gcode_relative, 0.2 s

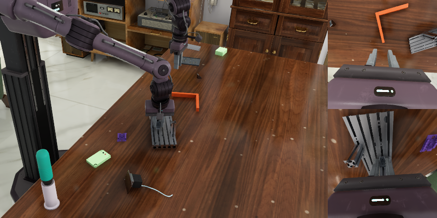R 566 -27 53, -11 23 -97, -89 -45 0, 17. L 527 300 170, 0 -1 -100, -1 -100 1, 30. Base. Camera 975 -1108 873, -28 79 -54, 93 36 4

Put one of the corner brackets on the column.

T1 G91 G1 X-0.8 Y0.3 Z-3.6 A0.0 B0.0 C0.0 S0.0
